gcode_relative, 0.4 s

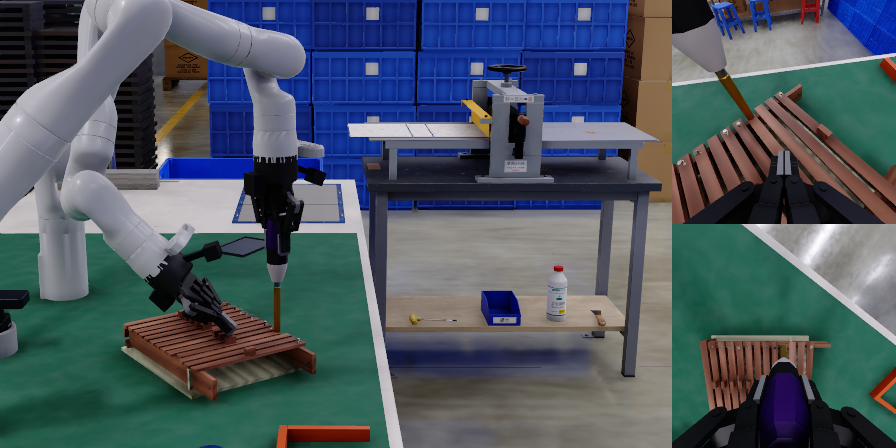R 518 -36 218, 1 0 -100, 57 -82 1, 34. L 427 -87 87, 71 0 -70, -9 -99 -9, 0. Camera 585 -1731 669, 2 97 -24, 100 -2 0

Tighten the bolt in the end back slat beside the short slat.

T1 G91 G1 X-0.2 Y-0.1 Z6.3 A0.0 B0.0 C0.0 S23.8
T2 G91 G1 X0.0 Y0.2 Z-1.1 A0.0 B0.0 C0.0 S0.2
